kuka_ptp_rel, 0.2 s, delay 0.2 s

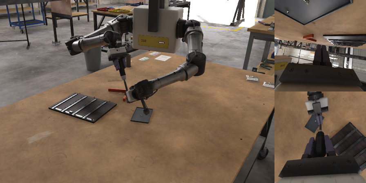R joints 68 37 -65 123 62 -76 30, 484 -56 239, 40 47 -79, 77 -64 0, 27. L joints 74 19 -90 61 129 -80 83, 557 30 94, -49 -58 -65, 77 -64 0, 2. Torso joints 284. Base. Camera 1660 472 705, -85 -31 -43, -35 94 2

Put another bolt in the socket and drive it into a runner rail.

R: GRIP(0.0)
L: PTP_REL {A1 1.62, A2 0.29, A3 -1.97, A4 1.80, A5 -1.22, A6 1.82, A7 1.37}
L: GRIP(0.4)
